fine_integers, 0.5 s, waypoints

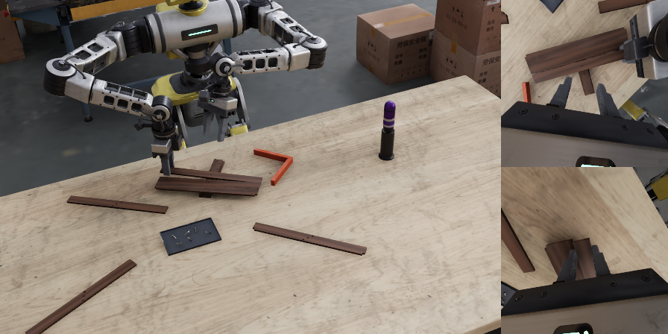R 354 -207 42, -2 -4 -100, -85 53 0, 28. L 396 -66 146, 16 -27 -95, -87 -50 0, 46. Base. Camera 1894 -436 1139, -77 24 -59, 35 93 -7
35431,-20693,4171,15039,-27131,323,2778,39648,-6604,14604,25633,-14774,4071,4644,0,0,0

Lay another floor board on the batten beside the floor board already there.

35619,-20763,3771,15049,-27138,322,1459,39580,-6644,14642,25608,-14722,4061,4644,3,-9,-4
